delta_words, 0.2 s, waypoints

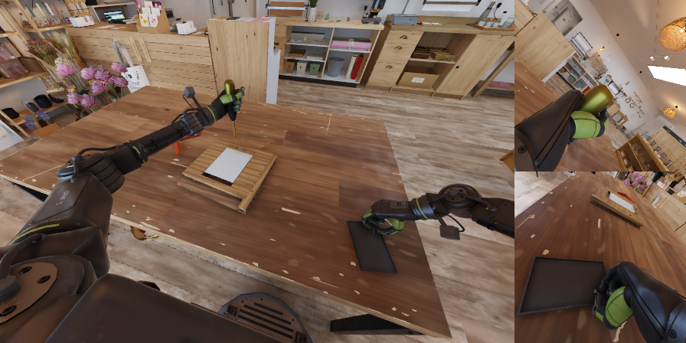R 379 543 246, -6 98 -17, -81 5 58, 0, tips 18 37 107, 18 57 108, 6 43 74, -10 40 66, -22 39 60. L -34 274 627, 99 -6 8, 9 14 -99, 0, tips 36 -63 102, 20 -35 72, 6 -34 71, -9 -29 67, -21 -28 67. Base. Head 17 47. Camera 544, 0 73 68, 100 0 0

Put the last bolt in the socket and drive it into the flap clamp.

R down 2 open 1t499501500i500500500m500500500l500500500 L right 0 tipaway 0 open 1t498497499i501492483m501489484r498485488l499489480 B500499500 E500500
